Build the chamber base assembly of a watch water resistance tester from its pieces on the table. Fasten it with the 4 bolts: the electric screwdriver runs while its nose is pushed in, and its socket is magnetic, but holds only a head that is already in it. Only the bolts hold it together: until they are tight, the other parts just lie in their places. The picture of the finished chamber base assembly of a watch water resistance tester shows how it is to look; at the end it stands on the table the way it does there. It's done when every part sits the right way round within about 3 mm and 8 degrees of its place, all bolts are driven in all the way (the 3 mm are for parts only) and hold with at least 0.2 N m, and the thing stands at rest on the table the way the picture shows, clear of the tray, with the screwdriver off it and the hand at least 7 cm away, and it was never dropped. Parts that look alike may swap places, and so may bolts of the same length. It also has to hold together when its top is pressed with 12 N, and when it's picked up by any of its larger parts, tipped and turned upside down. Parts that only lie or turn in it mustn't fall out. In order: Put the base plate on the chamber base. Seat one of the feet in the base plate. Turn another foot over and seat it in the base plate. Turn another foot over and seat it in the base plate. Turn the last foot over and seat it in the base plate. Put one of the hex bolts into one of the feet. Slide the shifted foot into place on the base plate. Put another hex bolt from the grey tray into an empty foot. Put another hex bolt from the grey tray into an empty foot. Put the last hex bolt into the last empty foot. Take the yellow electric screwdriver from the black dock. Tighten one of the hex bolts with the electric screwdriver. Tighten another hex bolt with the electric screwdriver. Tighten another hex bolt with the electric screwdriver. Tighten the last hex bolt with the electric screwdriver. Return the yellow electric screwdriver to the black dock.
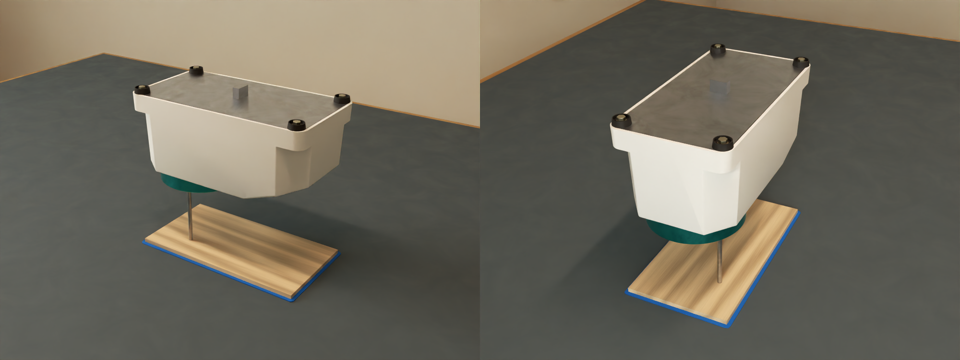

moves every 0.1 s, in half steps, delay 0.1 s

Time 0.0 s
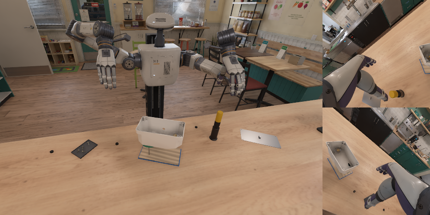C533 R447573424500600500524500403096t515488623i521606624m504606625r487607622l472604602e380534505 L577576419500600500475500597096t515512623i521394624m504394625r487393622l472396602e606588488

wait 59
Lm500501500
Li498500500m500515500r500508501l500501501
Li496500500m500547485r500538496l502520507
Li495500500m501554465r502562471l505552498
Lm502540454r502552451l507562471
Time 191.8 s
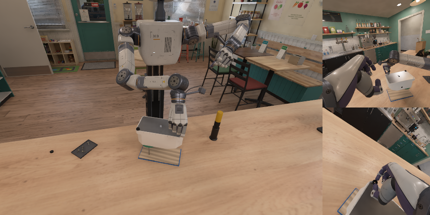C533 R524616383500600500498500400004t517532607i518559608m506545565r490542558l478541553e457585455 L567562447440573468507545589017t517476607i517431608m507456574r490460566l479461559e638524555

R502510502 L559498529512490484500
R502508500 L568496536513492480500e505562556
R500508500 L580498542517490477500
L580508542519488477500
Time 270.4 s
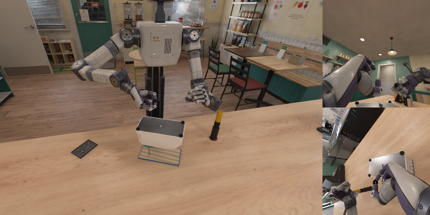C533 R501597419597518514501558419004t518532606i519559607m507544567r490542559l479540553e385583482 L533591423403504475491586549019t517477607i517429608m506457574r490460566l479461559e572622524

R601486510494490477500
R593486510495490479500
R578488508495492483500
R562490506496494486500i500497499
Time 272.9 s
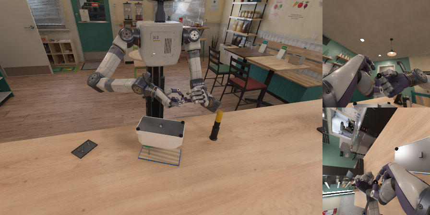C533 R530591423597497524523550416004t518532606i518559608m507544567r490542559l479540553e408598474 L530591422403501477489587549019t517477607i517429608m506457574r490460566l479461559e570622523

L485500496
L489500496
L493500497
hold
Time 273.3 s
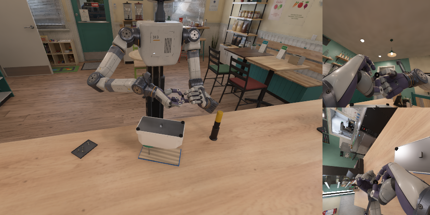C533 R530592423597497524523550416004t518532606i518559608m507544567r490542559l479540553e408598474 L528591421403500476488587548019t517477607i517429608m506457574r490460566l479461559e568622522

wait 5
Lt501495500i501505500
hold
Li501505500
Lt500498500i500505500
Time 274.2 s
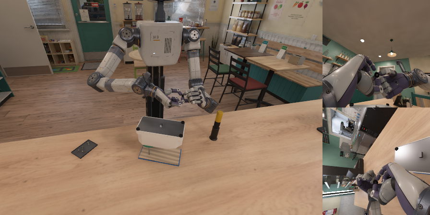C533 R530592423597497524523550416004t518532606i518559608m507544567r490542559l479540553e408598474 L528591421403500476488587548013t518473607i518434608m506457574r490460566l479461559e568622522

Li500505500
Lt500498500i500505500
Lt500497500i501505500
Lt500496500i501505500
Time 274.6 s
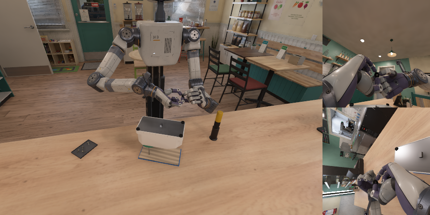C533 R530592423597497524523550416004t518532606i518559608m507544567r490542559l479540553e408598474 L528591421403500476488587548008t518471607i518439608m506457574r490460566l479461559e568622522

Lt500496500i500501500
Lt500496499
L498500500t500500499i500503498
Lt500499498i501506497m500500497r500500497l500500498
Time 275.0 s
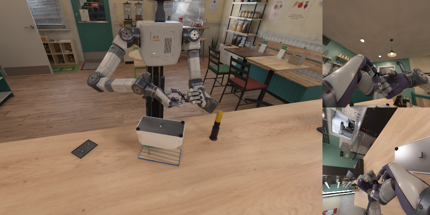C533 R530592423597497524523550416004t518532606i518559608m507544567r490542559l479540553e408598474 L528591421403500476488587548004t517467607i518440609m506457574r490460566l479461559e568622522

hold
Lt501497499m500500497r500500497l501500497
Lm500500497r500500497
Lm500500497l501499498
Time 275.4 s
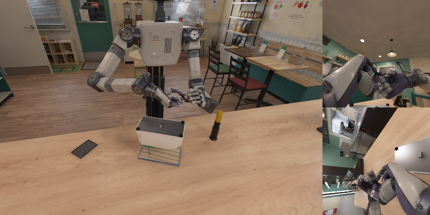C533 R530592423597497524523550416004t517532606i518559608m507544567r490542559l479540553e408598474 L528591421403500476488587548004t517468606i518441608m506457571r490460563l479461557e568622522

Lm500500497r500500497l500500498
Lm500500497l500500498
Lm500500497r500499497l500500498
Ri500498499 Lm500499498
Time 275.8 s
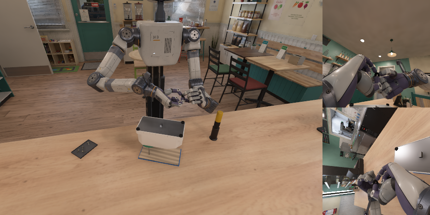C533 R530592423597497524523550416004t517532606i518559608m507544567r490542559l479540553e408598474 L528591421403500476488587548004t518468607i518440608m506457567r490460560l479461554e568622522

Rt499500500i500499500 Lm500499498l500499499
Rt500497501i500502500 Lr500499499
Rt500495500i500505500 Lt500497498l500499499
Rt500492501i499511500m500500502r500500502l500500502
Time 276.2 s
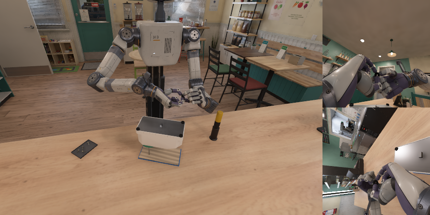C533 R530591423597497524523550416008t517529607i518561608m507544567r490542559l479540553e408598474 L528591421403500476488587548005t518468607i518441608m506456564r490458558l479459553e568622522

Rt500493501i499509500m500500504r500498503l500499504
Rt500498500i499505500m500500505r500498503
Rm500500505r500499503l501499503
Rt500501499l500500502
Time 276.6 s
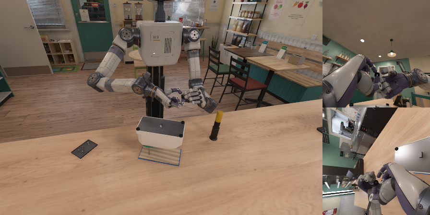C533 R530592423597497524523550416018t517524607i517569608m507543571r490540562l478539557e408598474 L528591421403500476488587548005t518468607i518441608m506456564r490458557l479459552e568622522

Rr500500502l500500502
Rr500500502
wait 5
Lt499497498
hold
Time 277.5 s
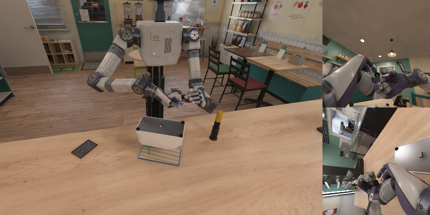C533 R530592423597497524523550416017t517524606i517569608m507543574r490540566l479539559e408598474 L528591421403500476488587548005t518468607i518441608m506456564r490458557l479459552e568622522

hold
hold
hold
hold
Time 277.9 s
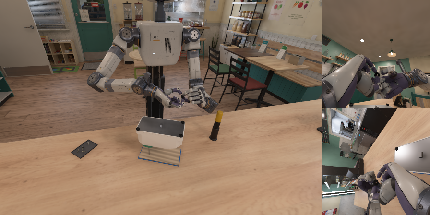C533 R530592423597497524523550416017t517524606i517569608m507543574r490540566l479539559e408598474 L528591421403500476488587548005t517468607i518441608m506456564r490458557l479459552e568622522

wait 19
R498500500
R496500499 L502498502
R491500497 L505496503
R487500496 L507494505
R479500495 L507492507
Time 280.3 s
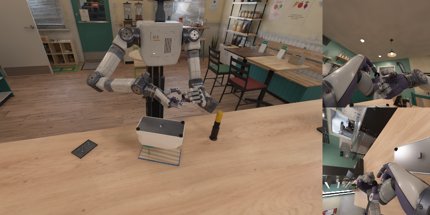C533 R529592422597497524523550416017t517524606i517569608m507543574r490540566l479539559e408598474 L528590422403500476488587548005t517468607i518441608m506456564r490458557l479459552e568622523

R471500494498498502500 L506490509502500498500
R463498494497498505500 L502490510503500491500
R450496494492496511500 L489496508507498483500e543496514
R439498496487492520500 L477502506512496472500
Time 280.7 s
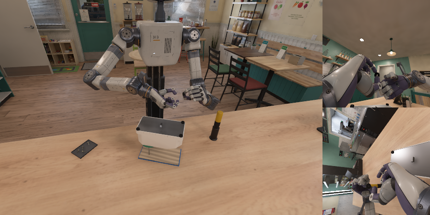C533 R521592421597502526522548415017t517524606i517569608m507543574r490540566l479539559e401593475 L528589424403507476493586551005t517468607i518441608m506456564r490458557l479459552e573622525

R427494499480488529500 L460512500516494461500
R417492501475484536500 L443518495519494451500
R407492502470482543500 L432524492522492444500
R404492505467480548500 L430528491523492442500
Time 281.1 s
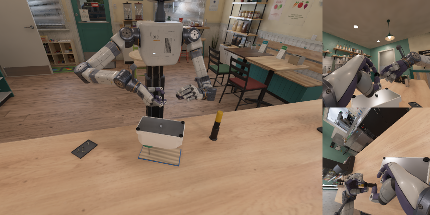C533 R506591421591526532520540411017t517524606i517569608m507543574r490540566l479539559e392585476 L519593423410536475515579560005t517468607i518441608m506456564r490458557l479459552e583619525

R408492508469480547500 L434528492522492444500
R414492507471482545500 L436526492520492446500i501505498e543424424
R414494509471482545500 L434526490520492446500
R408492510467480548500 L427528485521490442500
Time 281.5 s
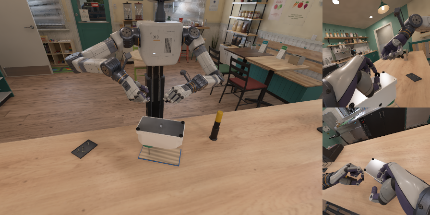C533 R484591423569565532521524405017t517524606i517569608m507543574r490540566l479539559e379569481 L504601421437575480541554573004t517467607i518441608m506456564r490458557l479459552e596602508

R405494511466478552500 L422530482523488440500
R405498511466478554500 L422532482523488438500
R413506512466480552500 L427534485523490442500
R429518511465480550500 L438534490520492448500
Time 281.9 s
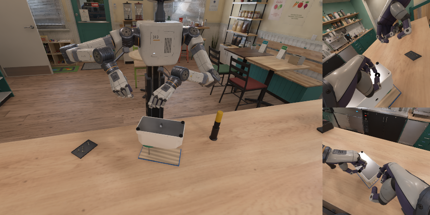C533 R463592425534592520529510405017t517524606i517569608m507543574r490540566l479539559e372558488 L490609418475597492551520583004t517467607i519442608m506456564r490458557l479459552e578594490

R445526511469480545500 L452532493514494459500
R463532510474484539500 L465530497509496470500t500497498i501505498e444464466
R479532507481488531500 L477526497507498481500e470468474
R492530503487492522500 L489520498e490478485
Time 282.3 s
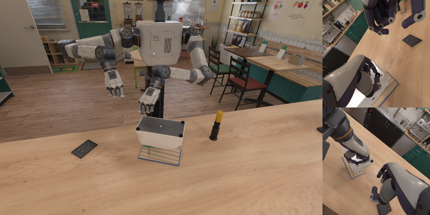C533 R453598427507600505538501408017t517524606i517569608m507543574r490540566l479539559e370555491 L483615418497600499551502586004t517467606i519442608m506456564r490458557l479459552e566587483

R500522500492496511500 L498516498e503488493
R502510500495498505500 L502512500500500500500
Le505490495
L500502500
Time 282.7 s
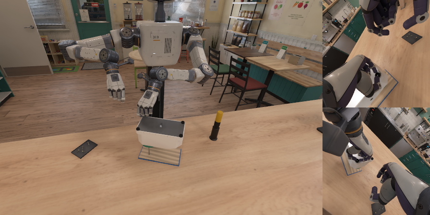C533 R452601426499600499541499409017t517524606i517569608m507543574r490540566l479539559e370557491 L482618418500600500551500586003t517467606i519442608m506456564r490458557l479459552e566584481

hold
hold
hold
hold
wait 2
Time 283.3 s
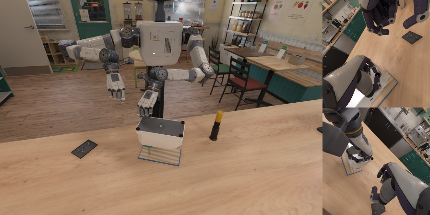C533 R452601426499600499541499409017t517524606i517569608m507543574r490540566l479539559e370557491 L482618418500600500551500586003t517467606i519442608m506456564r490458557l479459552e566583480

Lt501497498
hold
hold
Lt500497498
hold
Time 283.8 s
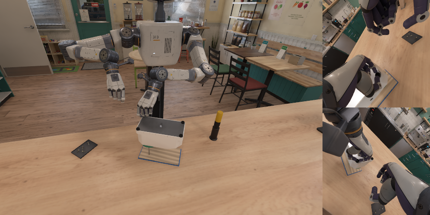C533 R452601426499600499541499409017t517524606i517569608m507543574r490540566l479539559e370557491 L482618418500600500551500586003t518467606i519442609m506456564r490458557l479459552e566583480

hold
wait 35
Li501506497
hold
hold
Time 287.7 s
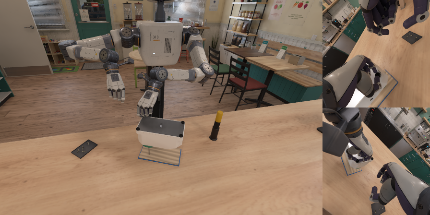C533 R452601426499600499541499409017t517524606i517569608m507543574r490540566l479539559e370557491 L482618418500600500551500586003t518467607i519442609m506456564r490458557l479459552e566583480

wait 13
L500502500
L502504498e505488495
L503506495t500497499
L505504493e509484493
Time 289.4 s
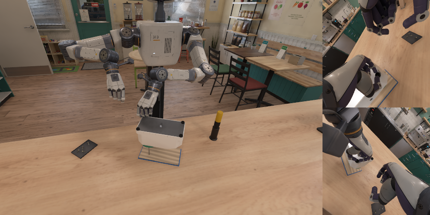C533 R452601426499600499541499409017t517524606i517569608m507543574r490540566l479539559e370557491 L482619418500600500551500586003t518467607i519442609m506456564r490458557l479459552e566582480

L503508495
L503506495
L502506498t500496497
L502506500
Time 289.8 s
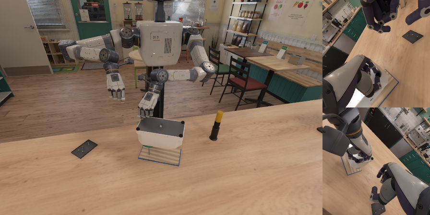C533 R452601426499600499541500409017t517524606i517569608m507543574r490540566l479539559e370557491 L483620416499600500551500586004t517468607i519443608m506456564r490458557l479459552e567581479

L500500500
hold
hold
hold
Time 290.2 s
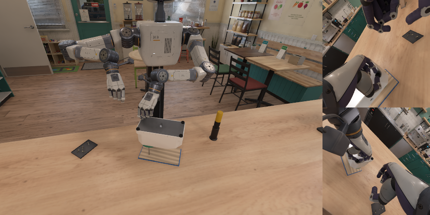C533 R452601426499600499541499409017t517524606i517569608m507543574r490540566l479539559e370557491 L483620416500600500551500586003t517467607i519443608m506456564r490458557l479459552e567581479

hold
hold
hold
hold
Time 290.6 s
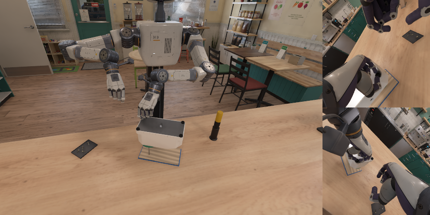C533 R452601426499600499541499409017t517524606i517569608m507543574r490540566l479539559e370557491 L483620416500600500551500586003t517467607i519443608m506456564r490458557l479459552e567581479

hold
Lt501497498
hold
Li500504498
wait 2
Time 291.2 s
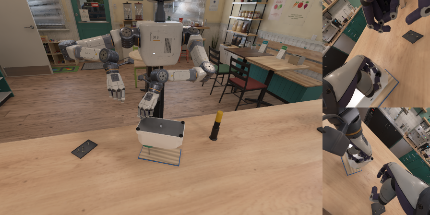C533 R452601426499600499541499409017t517524606i517569608m507543574r490540566l479539559e370557491 L483620416500600500551500586004t518467607i519443608m506456564r490458557l479459552e567581479

Lt501496497
hold
hold
hold
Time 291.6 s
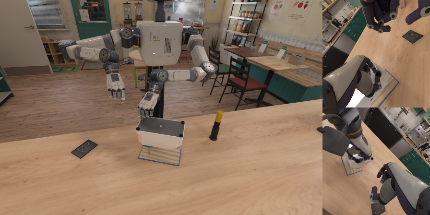C533 R452601426499600499541499409017t517524606i517569608m507543574r490540566l479539559e370557491 L483620416500600500551500586003t518467607i518442608m506456564r490458557l479459552e567581479

Lt500497498
hold
hold
hold
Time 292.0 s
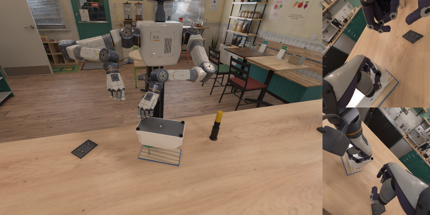C533 R452601426499600499541499409017t517524606i517569608m507543574r490540566l479539559e370557491 L483620416500600500551500586003t518467607i518442608m506456564r490458557l479459552e567581479

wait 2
L502500500t500498499i501502499
Lt500501500i500499500
Lt500503500i500498500
Lt500505500i499495500
